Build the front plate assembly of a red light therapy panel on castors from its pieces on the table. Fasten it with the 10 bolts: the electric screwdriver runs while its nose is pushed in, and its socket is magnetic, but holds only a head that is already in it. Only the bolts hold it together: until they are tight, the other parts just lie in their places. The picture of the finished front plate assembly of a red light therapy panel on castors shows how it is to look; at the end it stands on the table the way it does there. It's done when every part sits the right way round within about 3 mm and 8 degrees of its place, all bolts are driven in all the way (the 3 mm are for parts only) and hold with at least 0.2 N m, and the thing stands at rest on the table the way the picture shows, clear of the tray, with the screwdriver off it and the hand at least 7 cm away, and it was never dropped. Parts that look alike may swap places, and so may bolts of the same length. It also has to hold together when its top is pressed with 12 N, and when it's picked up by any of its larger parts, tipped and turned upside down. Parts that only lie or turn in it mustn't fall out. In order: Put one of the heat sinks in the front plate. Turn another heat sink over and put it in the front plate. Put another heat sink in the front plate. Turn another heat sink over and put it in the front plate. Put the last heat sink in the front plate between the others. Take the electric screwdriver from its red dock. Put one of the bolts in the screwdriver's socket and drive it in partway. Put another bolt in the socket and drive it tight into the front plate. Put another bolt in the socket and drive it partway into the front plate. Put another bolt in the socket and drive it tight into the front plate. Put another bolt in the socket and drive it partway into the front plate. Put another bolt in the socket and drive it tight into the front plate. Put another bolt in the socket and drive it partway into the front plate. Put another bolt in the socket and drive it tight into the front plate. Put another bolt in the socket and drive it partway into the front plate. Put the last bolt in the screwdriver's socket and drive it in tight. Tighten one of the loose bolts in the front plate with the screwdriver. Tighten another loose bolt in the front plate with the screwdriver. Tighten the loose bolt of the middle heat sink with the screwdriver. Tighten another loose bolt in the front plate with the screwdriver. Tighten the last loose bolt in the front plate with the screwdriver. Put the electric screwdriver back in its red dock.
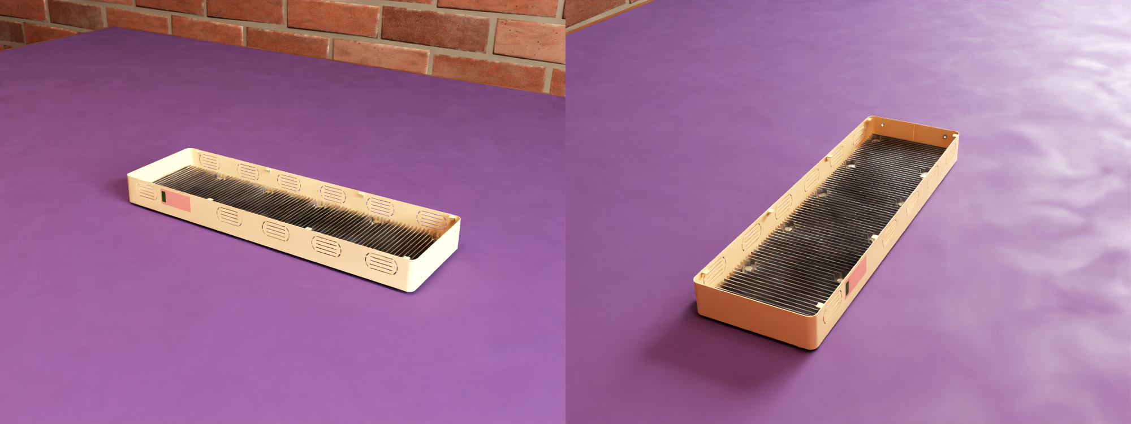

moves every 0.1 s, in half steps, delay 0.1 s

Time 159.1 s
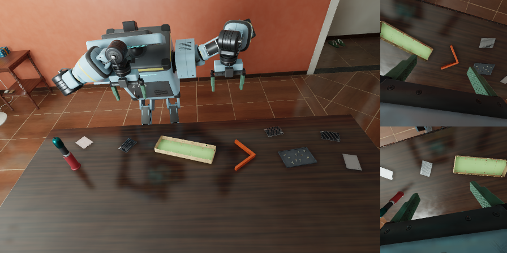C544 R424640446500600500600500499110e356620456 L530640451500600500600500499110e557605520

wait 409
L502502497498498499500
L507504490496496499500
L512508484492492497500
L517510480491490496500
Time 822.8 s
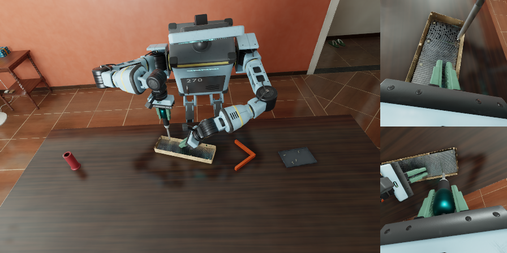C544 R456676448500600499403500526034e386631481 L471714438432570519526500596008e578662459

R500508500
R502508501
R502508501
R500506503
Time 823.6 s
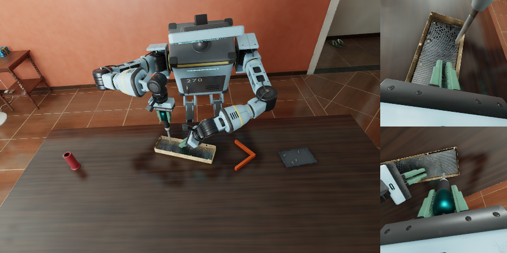C544 R456679449500600499404500526034e386633481 L471714438432570519526500596008e578662459

R500502500
hold
R502500501
R500498500
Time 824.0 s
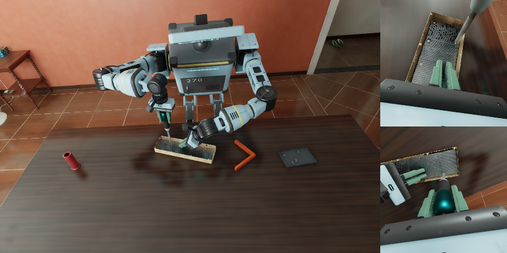C544 R456680449500600499404500526034e386633481 L471714438432570519526500596008e578662459

R500498500
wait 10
R502500501
R502500504
hold
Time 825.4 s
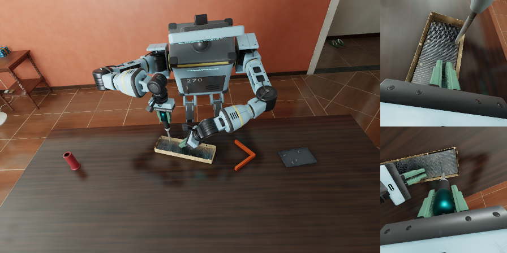C544 R456680449500600499404500526034e386633481 L471714438432570519526500596008e578662459

R502498504
hold
hold
R500498500
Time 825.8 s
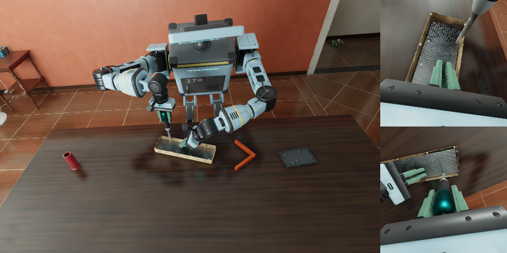C544 R456680449500600499403500526034e386633481 L471714438432570519526500596008e578662459

R500498497
hold
hold
hold
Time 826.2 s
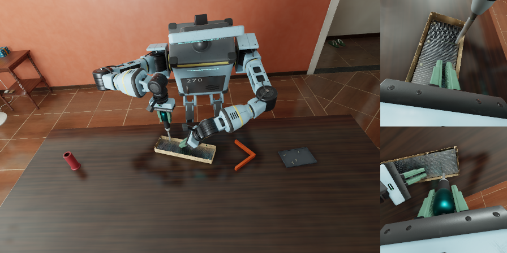C544 R456680449500600499404500526034e386633481 L471714438432570519526500596008e578662459

hold
R501500498
hold
R500502500
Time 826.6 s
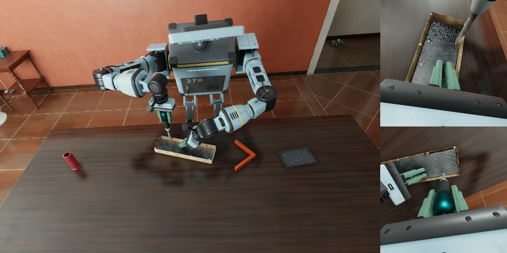C544 R456680449500600499404500526034e386633481 L471714438432570519526500596008e578662459

R500502500
hold
R501500498
hold
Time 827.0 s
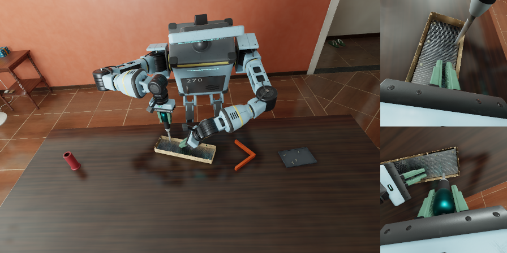C544 R456681449500600499404500526034e386634481 L471714438432570519526500596008e578662459

hold
R500500500
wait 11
L500502500
L503508500
L503512500
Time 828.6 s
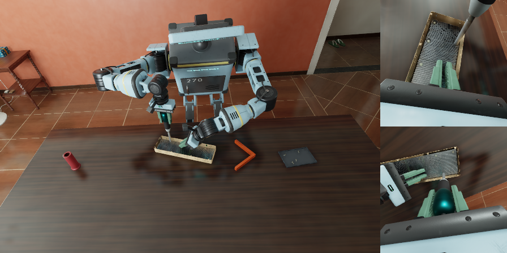C544 R456681448500600499404500526034e386634480 L471715438432570519526500596008e578662459

L501514498
L501510498
L503510500
hold
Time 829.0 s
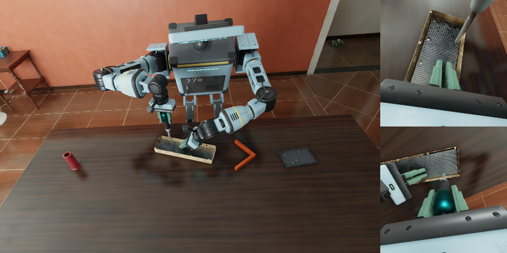C544 R456681449500600499404500526034e386634480 L472716438431570519527500596009e578664460

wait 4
R500504500
R500506500
R500508500
R500508500
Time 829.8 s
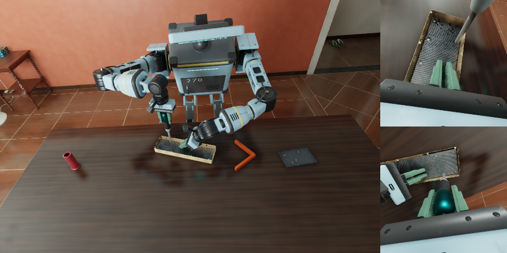C544 R456682449500600499404500526034e386634480 L472716438431570519526500596009e579664460

R500508500
R500508500
R500510500
hold
